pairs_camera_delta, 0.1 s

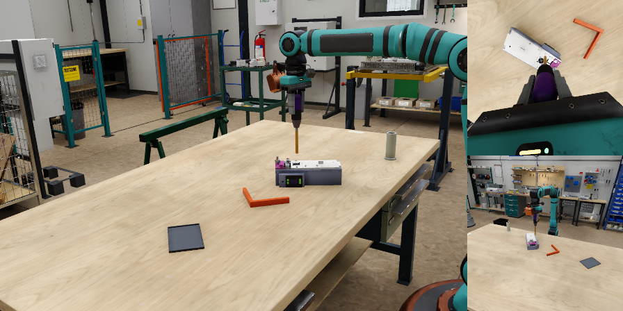R 217 -159 1547, 6 96 29, -76 23 -61, 34. Base. Camera 1361, -5 -95 -30

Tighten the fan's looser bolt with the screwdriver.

position x=+3 y=-11 z=+29 rotation rx=-0.3 ry=-5.5 rz=-1.9 grip=-33 | base forward=+0 left=+0 turn_left=+0.0
